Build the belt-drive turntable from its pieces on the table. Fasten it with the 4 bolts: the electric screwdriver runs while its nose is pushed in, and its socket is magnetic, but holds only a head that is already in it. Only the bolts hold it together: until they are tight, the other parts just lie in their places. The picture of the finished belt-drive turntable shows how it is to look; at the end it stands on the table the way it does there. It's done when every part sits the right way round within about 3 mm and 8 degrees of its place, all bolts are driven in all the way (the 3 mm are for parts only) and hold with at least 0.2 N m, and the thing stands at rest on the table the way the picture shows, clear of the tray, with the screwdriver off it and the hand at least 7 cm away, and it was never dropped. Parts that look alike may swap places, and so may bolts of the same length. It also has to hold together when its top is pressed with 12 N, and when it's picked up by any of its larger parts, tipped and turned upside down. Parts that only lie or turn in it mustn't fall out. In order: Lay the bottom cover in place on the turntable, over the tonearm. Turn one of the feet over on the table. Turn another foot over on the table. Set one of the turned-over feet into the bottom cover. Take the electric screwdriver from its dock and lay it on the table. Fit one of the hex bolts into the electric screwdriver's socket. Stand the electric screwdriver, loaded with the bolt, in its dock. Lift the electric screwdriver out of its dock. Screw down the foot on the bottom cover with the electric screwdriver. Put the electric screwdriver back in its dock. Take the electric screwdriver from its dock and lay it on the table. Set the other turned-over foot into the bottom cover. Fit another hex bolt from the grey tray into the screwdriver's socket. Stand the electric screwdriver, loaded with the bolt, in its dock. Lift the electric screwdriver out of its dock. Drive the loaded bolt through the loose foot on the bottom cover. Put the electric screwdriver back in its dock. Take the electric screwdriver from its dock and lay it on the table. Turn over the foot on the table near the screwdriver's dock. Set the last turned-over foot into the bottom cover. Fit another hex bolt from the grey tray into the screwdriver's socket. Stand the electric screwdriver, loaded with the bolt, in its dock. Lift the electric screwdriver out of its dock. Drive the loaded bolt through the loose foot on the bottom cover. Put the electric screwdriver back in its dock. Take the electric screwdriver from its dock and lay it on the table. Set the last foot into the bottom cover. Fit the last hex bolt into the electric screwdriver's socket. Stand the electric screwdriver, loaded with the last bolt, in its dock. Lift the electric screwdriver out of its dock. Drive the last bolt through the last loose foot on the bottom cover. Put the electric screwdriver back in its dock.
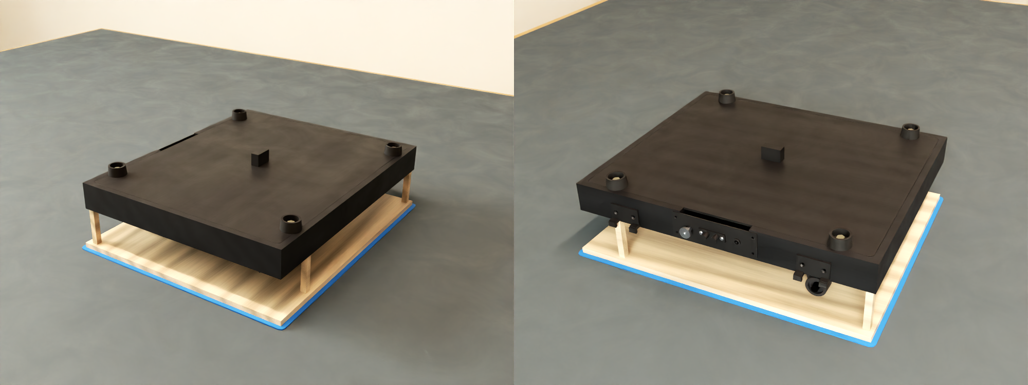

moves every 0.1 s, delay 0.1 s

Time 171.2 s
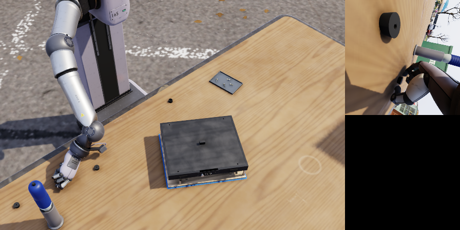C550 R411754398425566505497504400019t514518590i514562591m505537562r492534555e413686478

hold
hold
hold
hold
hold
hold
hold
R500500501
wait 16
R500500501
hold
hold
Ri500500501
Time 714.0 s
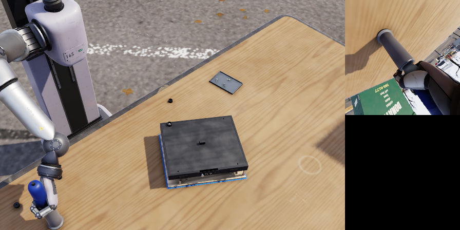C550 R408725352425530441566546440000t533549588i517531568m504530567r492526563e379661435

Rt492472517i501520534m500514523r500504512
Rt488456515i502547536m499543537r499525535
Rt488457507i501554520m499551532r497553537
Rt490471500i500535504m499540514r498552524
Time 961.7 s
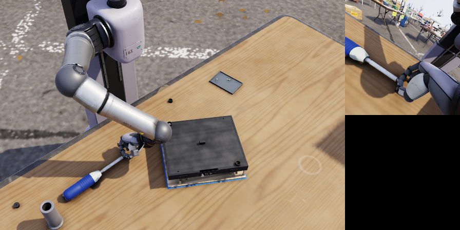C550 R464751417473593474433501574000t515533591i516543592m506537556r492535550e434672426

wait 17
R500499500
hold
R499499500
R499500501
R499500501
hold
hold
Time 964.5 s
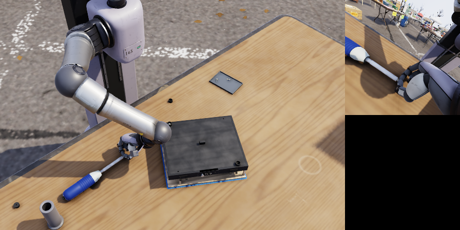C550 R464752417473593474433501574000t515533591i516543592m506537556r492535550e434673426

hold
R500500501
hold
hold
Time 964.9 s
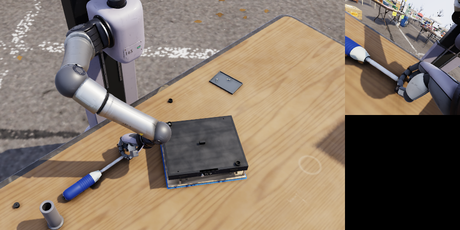C550 R464752417473593474433501574000t515533591i517543591m506537556r492535550e434673426

hold
R500500501
hold
hold
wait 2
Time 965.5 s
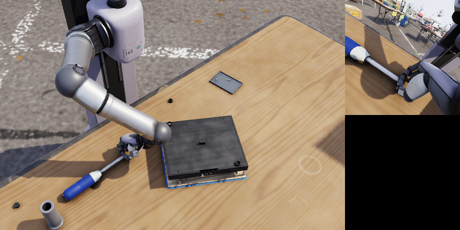C550 R464752417473593474433501574000t516533591i517543591m506537556r492535550e434673426

hold
hold
hold
Re535463518
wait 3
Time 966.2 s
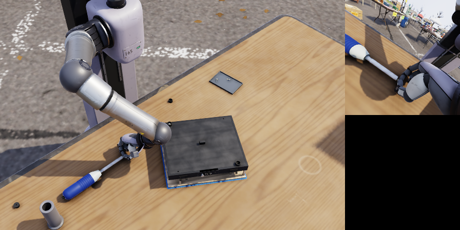C550 R464752417473593475433501574000t516533591i517543591m506537556r492535550e442664430

R498499499
hold
hold
hold
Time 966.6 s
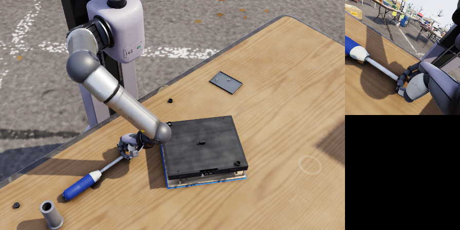C550 R464752417473593474433501574000t515533590i517543591m506537556r492535550e443663431

hold
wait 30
Ri500498499
hold
hold
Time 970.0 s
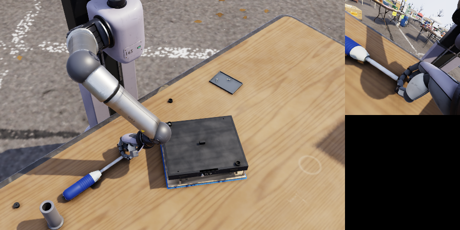C550 R464752417473593474433501574000t515533590i516543592m506537556r492535550e443663431

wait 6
R499499501
hold
R499499502
R499499502
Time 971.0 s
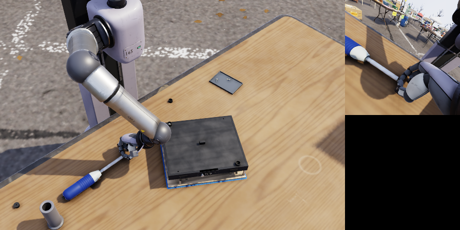C550 R464752417473593474433501574000t515533590i516543592m506537556r492535550e443663431

R499499502
R499498502
R498498502
hold
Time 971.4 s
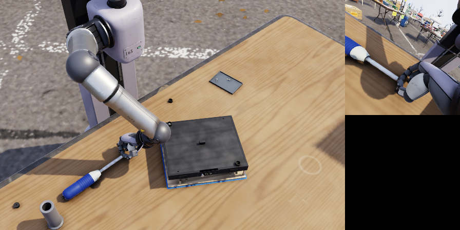C550 R464752417473593474433501574000t515533590i516543592m506537556r492535550e443663431

R499499502
R499499502
hold
R499499502
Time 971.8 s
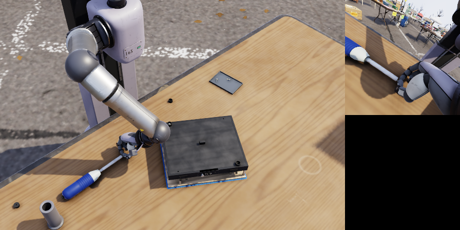C550 R463752418473593474433501574000t515533590i516543592m506537556r492535550e442663431

hold
hold
hold
hold
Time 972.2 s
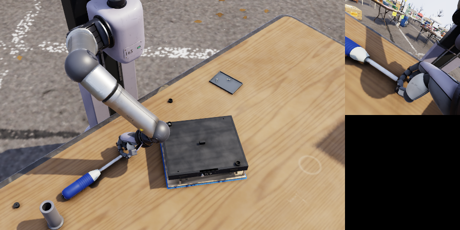C550 R463752418473593474433501574000t515533590i516543592m506537556r492535550e442663431

hold
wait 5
Re517487510
hold
R500499501
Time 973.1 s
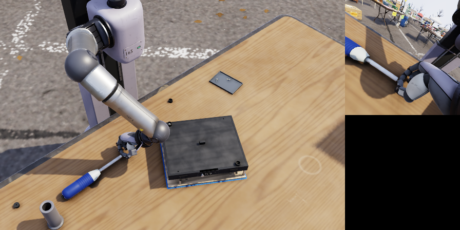C550 R463752418473593475433501574000t515533590i516543592m506537556r492535550e445660432

hold
hold
hold
hold
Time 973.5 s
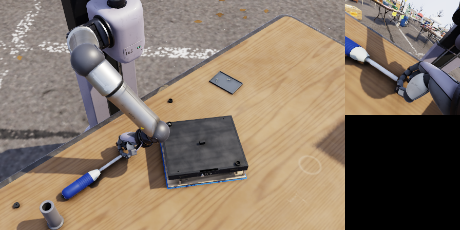C550 R463752418473593474433501574000t515533590i516543592m506537556r492535550e446659433

hold
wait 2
Ri500497498
hold
hold
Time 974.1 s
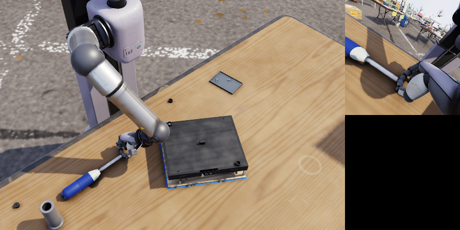C550 R463752418473593474433501574000t515533590i516543592m506537556r492535550e446659433

hold
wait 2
Rt500503498
hold
hold
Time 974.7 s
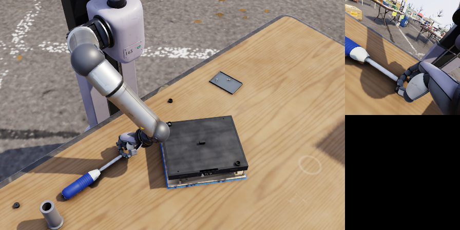C550 R463752418473593474433501574000t515533590i516543591m506537556r492535550e446659433

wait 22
Rt499504498
hold
hold
Rt500503499
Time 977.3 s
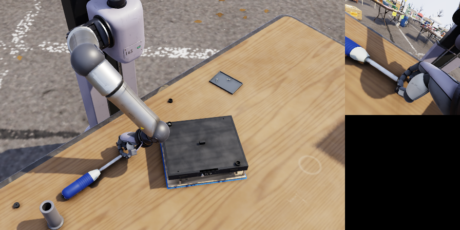C550 R463752418473593474433501574000t515533590i516543592m506537556r492535550e446659433

hold
hold
hold
hold
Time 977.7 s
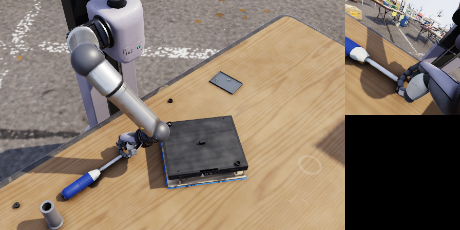C550 R463752418473593474433501574000t514533590i516543592m506537556r492535550e446659433

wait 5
R499499502
hold
hold
R499499502
R499499502
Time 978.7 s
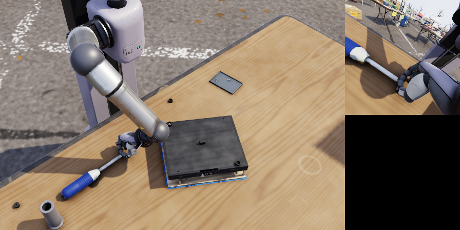C550 R462752418473593474433501574000t514533590i516543592m506537556r492535550e446659433

R498499502
hold
R498499502
hold
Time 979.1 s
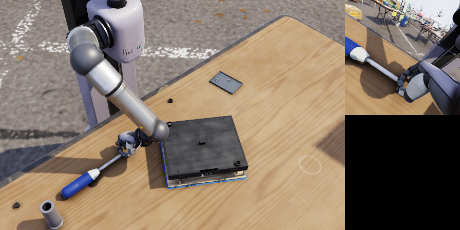C550 R462751419473593474433501574000t514533590i516543592m506537556r492535550e446659433

R499499502
hold
R499499502t501503498
hold
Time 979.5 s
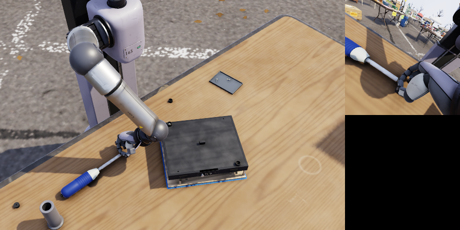C550 R462751419473593474433501574000t514533590i516543592m506537556r492535550e445659433

hold
hold
hold
hold
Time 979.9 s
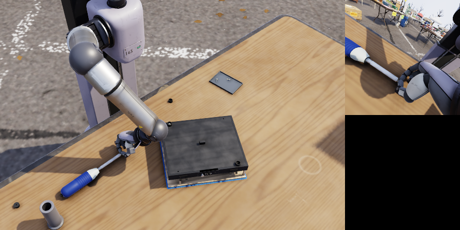C550 R461751419473593474433501574000t514533590i516543592m506537556r492535550e445659433

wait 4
Re511494507
hold
hold
hold
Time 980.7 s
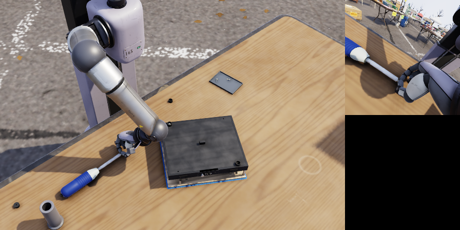C550 R461751419473593474433501574000t515533590i516543591m506537556r492535550e448657435

hold
hold
hold
hold
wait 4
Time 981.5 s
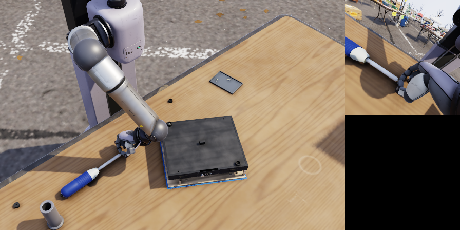C550 R462751419473593474433501574000t515533590i516543591m506537556r492535550e448657435

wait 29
R500500501
hold
R499500502
hold
R498499502
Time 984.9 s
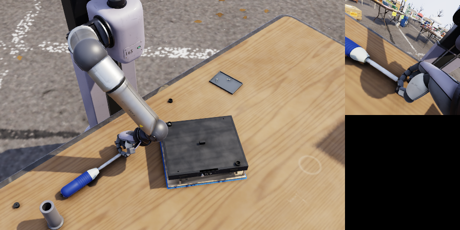C550 R461751419473593474433501574000t515533590i516543591m506537556r492535550e448657435

R499499502
R499499502
R499499502
R499499502
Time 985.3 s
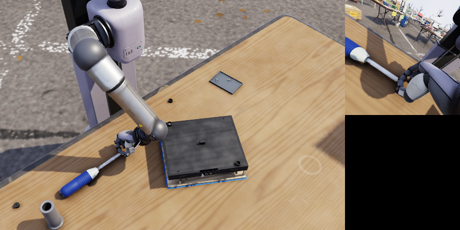C550 R461751420473593474433501574000t515533590i516543591m506537556r492535550e448657435

R499499502
R499500502
R499500502
R499500502
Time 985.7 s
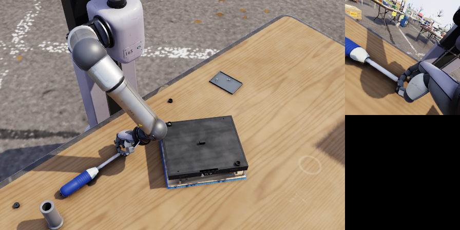C550 R461751420473593474433501574000t515533590i516543591m506537556r492535550e448657435

hold
R499499501
hold
hold
